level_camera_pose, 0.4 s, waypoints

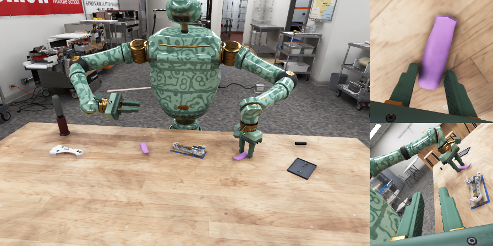R -207 383 901, 100 0 -8, -7 50 -86, 22. L 269 551 807, 6 100 3, -55 1 83, 37. Base. Camera 1326, 0 45 89, 100 -1 0
R448596475600500492493550414022 L567638452506600503445501583037 B500500500

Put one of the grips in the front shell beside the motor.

L567638452506600503445501583031
